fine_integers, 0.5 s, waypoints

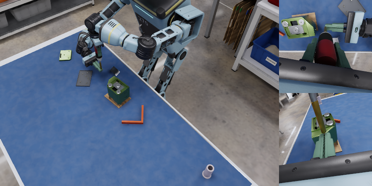R 501 1 170, -3 97 -23, 100 3 -1, 2. L 502 12 327, 0 0 -100, -22 -98 0, 37. Base. Camera 1018 1024 1329, -40 -48 -78, -78 63 1
50120,126,16977,-13519,-13923,-10646,162,50170,1244,32713,-31219,3485,13,3750,0,0,0

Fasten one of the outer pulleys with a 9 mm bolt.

50115,117,16987,-13520,-13928,-10650,0,50168,1333,32611,-30000,9193,68,2750,0,0,0
